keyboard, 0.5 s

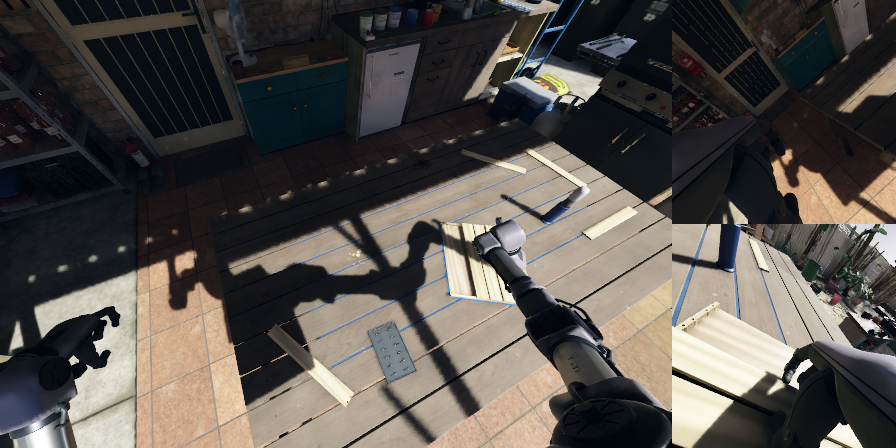R 604 823 383, -9 99 9, 96 11 -27, 21, tips 16 22 109, 23 70 110, 5 45 63, -12 43 56, -28 40 51. L -520 612 90, 0 100 0, 31 0 -95, 30, tips 16 -16 109, 24 -77 110, 5 -44 74, -11 -40 66, -27 -38 60. Base. Head -28 56. Camera 1600, 0 83 56, 100 0 0

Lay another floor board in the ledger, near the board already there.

R> a1 r2 w1 x15 index -1 0 1 L> x1
